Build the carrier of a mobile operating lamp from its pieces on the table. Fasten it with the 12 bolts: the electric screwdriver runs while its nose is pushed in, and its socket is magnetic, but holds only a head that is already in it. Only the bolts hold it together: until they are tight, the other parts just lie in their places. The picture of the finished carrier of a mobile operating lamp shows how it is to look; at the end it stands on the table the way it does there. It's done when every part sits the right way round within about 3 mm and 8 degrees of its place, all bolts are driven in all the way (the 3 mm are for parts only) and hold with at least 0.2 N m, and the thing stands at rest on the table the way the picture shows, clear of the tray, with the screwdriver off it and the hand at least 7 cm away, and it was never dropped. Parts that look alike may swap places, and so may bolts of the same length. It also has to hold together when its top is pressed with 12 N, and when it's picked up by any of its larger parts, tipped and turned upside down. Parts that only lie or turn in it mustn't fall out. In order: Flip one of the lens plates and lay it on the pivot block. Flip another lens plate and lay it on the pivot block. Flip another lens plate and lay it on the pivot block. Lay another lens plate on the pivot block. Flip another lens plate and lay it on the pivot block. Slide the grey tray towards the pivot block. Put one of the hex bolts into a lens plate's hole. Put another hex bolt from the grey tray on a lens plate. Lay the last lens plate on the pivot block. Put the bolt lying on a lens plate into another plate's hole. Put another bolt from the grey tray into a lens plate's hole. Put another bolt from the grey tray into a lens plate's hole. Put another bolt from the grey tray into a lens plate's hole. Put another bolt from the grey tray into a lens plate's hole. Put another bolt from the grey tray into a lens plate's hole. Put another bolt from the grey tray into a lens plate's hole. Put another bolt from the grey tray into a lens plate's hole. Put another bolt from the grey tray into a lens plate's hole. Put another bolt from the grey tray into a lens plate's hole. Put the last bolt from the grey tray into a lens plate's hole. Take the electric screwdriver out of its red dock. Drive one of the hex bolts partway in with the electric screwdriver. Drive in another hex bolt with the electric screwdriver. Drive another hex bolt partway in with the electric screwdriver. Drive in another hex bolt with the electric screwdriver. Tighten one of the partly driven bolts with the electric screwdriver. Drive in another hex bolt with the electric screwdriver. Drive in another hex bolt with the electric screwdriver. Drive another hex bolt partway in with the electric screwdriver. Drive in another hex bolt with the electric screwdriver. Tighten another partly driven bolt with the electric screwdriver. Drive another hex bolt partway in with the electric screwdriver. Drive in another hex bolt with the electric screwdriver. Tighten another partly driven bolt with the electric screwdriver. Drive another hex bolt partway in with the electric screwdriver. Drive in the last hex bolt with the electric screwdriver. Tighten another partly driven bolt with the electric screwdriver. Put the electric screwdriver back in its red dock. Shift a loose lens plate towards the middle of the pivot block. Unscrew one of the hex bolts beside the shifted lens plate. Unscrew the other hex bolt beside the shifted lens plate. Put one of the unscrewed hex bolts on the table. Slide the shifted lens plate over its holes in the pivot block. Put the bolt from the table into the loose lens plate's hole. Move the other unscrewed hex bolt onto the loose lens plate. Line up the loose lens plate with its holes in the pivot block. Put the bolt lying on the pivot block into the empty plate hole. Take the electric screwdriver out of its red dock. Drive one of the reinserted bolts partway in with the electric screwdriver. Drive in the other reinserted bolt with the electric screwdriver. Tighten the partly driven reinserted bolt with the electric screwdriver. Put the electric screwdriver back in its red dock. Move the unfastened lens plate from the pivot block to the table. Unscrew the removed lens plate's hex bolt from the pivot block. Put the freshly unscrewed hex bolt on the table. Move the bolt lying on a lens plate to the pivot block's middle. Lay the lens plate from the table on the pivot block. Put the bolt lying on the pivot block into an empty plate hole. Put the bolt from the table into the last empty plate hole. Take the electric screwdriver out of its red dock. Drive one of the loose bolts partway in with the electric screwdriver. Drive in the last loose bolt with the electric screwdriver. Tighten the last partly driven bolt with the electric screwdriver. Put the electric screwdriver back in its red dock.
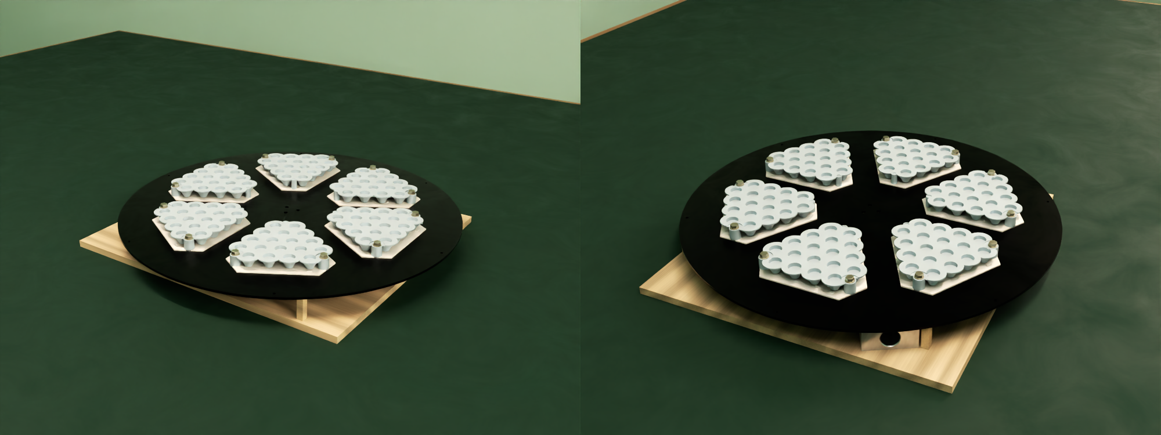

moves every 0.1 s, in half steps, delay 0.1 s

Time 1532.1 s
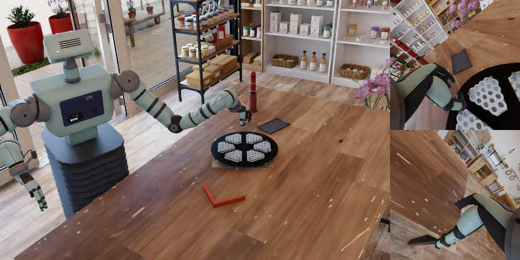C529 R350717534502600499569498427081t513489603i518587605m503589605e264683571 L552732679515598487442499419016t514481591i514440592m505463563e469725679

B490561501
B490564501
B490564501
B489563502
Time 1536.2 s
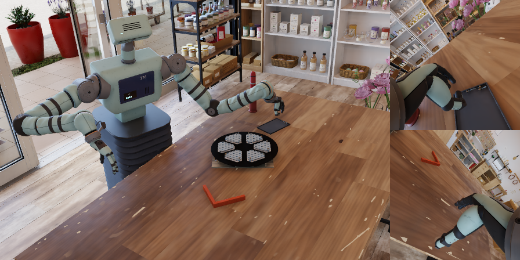C529 R400717579502600499569498428081t513489603i518587605m503589605e311683613 L596743717515598487440499420008t515474585i513444601m505463563e509730721

hold
hold
Lt500499496i500502500
Lt500499498i500502500
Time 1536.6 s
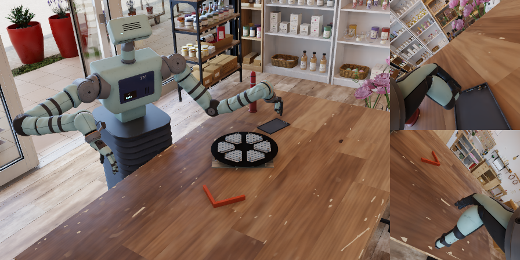C529 R400717579502600499569498428081t513489603i518587605m503589605e311683613 L596743717515598487440499420000t517464569i514459605m505463563e509730721

Li500501500
hold
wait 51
L500502503
L503512506
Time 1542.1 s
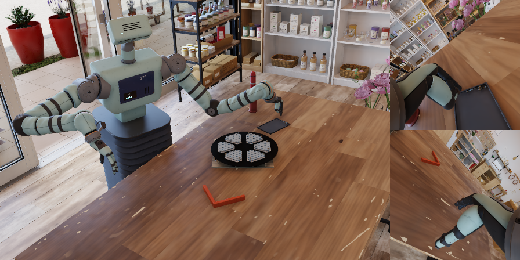C529 R400717579502600499569498428081t513489603i518587605m503589605e311683613 L596743717515598487440499420000t517463568i514460605m505463563e509731721

L504518507
L506518506
L504512504
hold
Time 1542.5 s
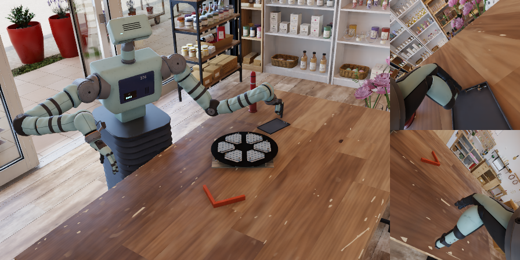C529 R400717579502600499569498428081t513489603i518587605m503589605e311683613 L598747718515598487440499420000t517463568i514460605m505463563e509731723

hold
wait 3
L499498501
L499500501
L499502501
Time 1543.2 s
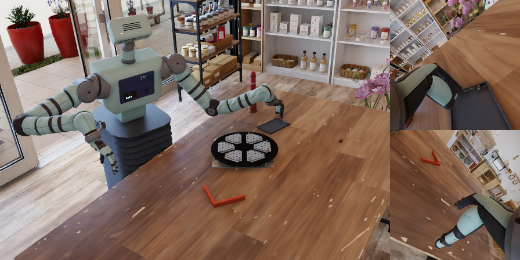C529 R400717579502600499569498428081t513489603i518587605m503589605e311683613 L598748718515598487440499420000t517463568i514460605m505463563e509731723

L500502503
L500502503
L499502501
L499502501
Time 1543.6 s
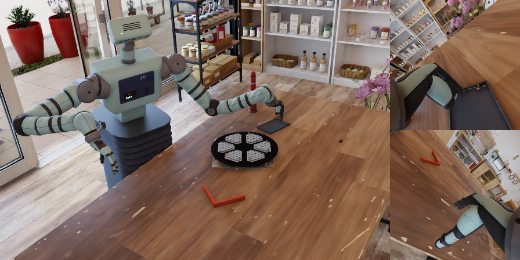C529 R400717579502600499569498428081t513489603i518587605m503589605e311683613 L598749718515598487440499420000t517463568i514460605m505463563e509731724

L499504501
L497504503
L499496501
hold
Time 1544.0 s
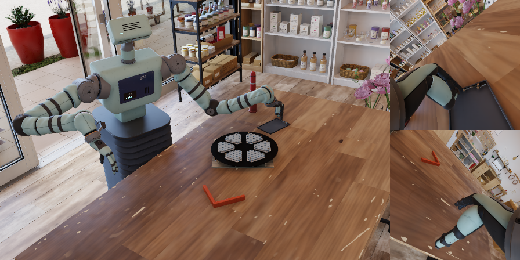C529 R400717579502600499569498428081t513489603i518587605m503589605e311683613 L598749718515598487440499420000t517463568i514460605m505463563e508731724

hold
hold
hold
hold
L499498501
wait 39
L500498503
L501498501
L503498500
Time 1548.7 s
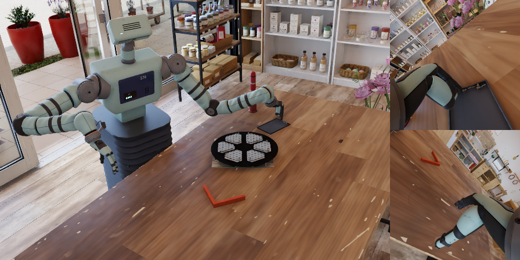C529 R400717579502600499569498428081t513489603i518587605m503589605e311683613 L598749718515598487440499420000t517463568i514460605m505463563e509731724

L504498499
L506498497
L504496496
L500496497
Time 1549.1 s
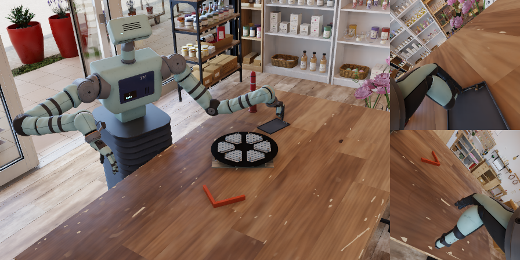C529 R400717579502600499569498428081t513489603i518587605m503589605e311683613 L599750718515598487440499420000t517463568i514460605m505463563e510730723

L497496497
L496498496
L494500497
L493500499
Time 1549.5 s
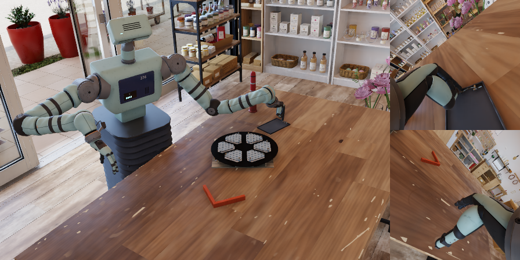C529 R400717579502600499569498428081t513489603i518587605m503589605e311683613 L599750717515598487440499420000t517463568i514459605m505463563e509731723

L493500499
L500496503
L500496503i501504499
hold
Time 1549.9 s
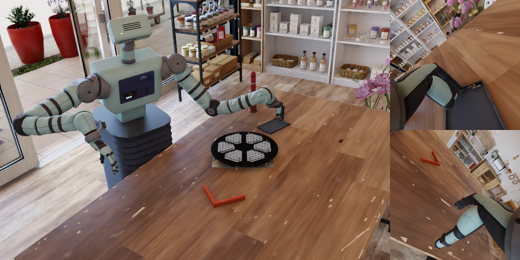C529 R400717579502600499569498428081t513489603i518587605m503589605e311683613 L599750717515598487440499420000t517463568i514458605m505463563e509731723

Li501503499
Li500504499
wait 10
Li501504499
hold
hold
Li500505498
hold
hold
Li501506498
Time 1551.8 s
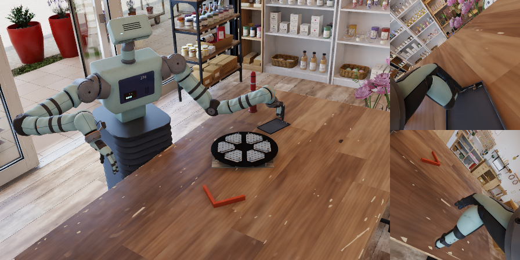C529 R400717579502600499569498428081t513489603i518587605m503589605e311683613 L599750717515598487440499420000t517463568i514459605m505463563e509731723

L497498500
hold
Li501506498
hold
Li501506497
hold
Li501507497
Li500504498
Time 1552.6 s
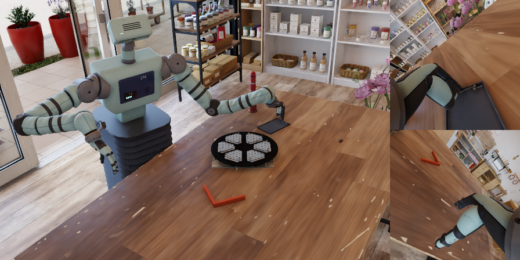C529 R400717579502600499569498428081t513489603i518587605m503589605e311683613 L599750717515598487440499420000t517463568i514458605m505463563e509731723

Li500504499
hold
Li501508497
Li501509497
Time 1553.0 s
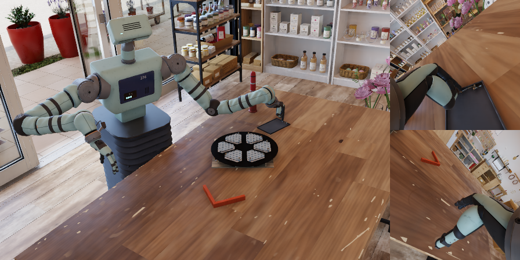C529 R400717579502600499569498428081t513489603i518587605m503589605e311683613 L599750717515598487440499420000t517463568i514458605m505463563e509731723

hold
hold
Li502509497
hold
hold
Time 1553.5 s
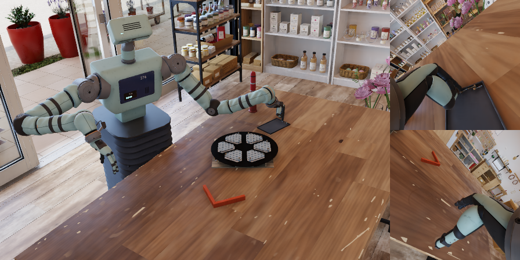C529 R400717579502600499569498428081t513489603i518587605m503589605e311683613 L599750717515598487440499420000t517463568i515460605m505463563e509731723

Li500507497
hold
hold
hold
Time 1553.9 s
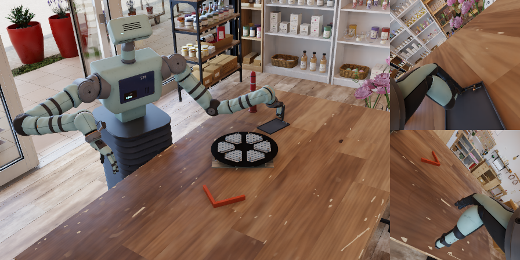C529 R400717579502600499569498428081t513489603i518587605m503589605e311683613 L599750716515598487440499420000t517464568i515465603m505463563e509731723

Li500499500
Li500498501
Li499497501
hold
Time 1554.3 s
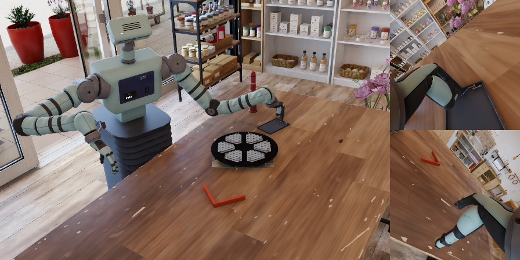C529 R400717579502600499569498428081t513489603i518587605m503589605e311683613 L599750716515598487440499420000t517463568i515463604m505463563e509731723

L500496500
L499496499
L496496499
L496496499
L496498499
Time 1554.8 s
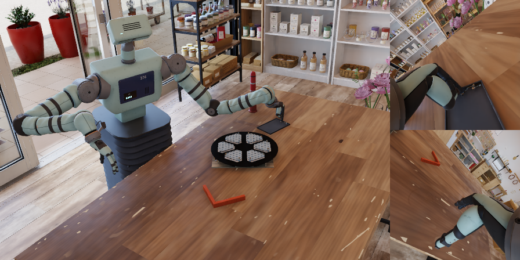C529 R400717579502600499569498428081t513489603i518587605m503589605e311683613 L598749716515598487440499420000t517463568i515463604m505463563e509731722

L494500497
L496500499
L496500499
L496502499
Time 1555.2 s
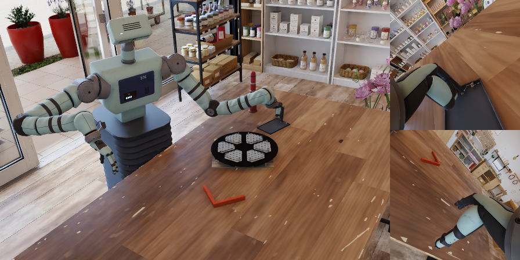C529 R400717579502600499569498428081t513489603i518587605m503589605e311683613 L597750715515598487440499420000t517463568i515463604m505463563e508731722

hold
L497500500
hold
L497498500
